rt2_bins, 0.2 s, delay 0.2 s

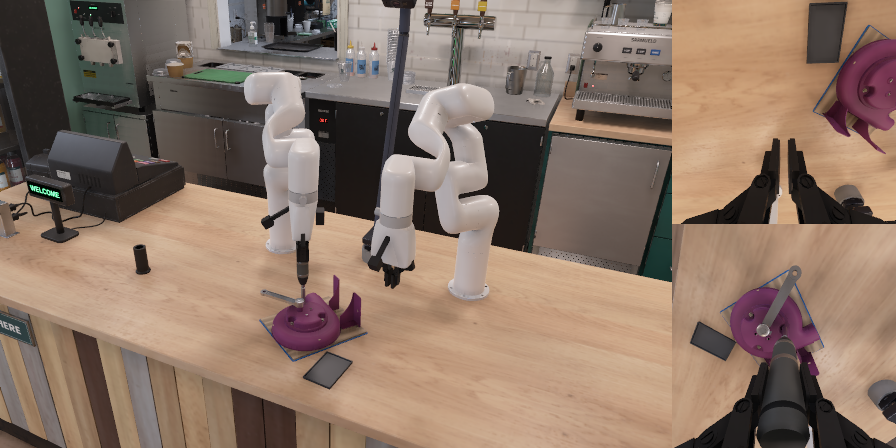R 421 -53 230, 2 -2 -100, -88 -47 -1, 32. L 451 211 234, 0 0 -100, -13 -99 0, 8. Camera 1584 590 962, -81 -38 -44, -43 90 0

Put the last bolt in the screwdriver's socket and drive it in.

0 128 128 125 128 128 128 254 128 128 128 128 128 128 229
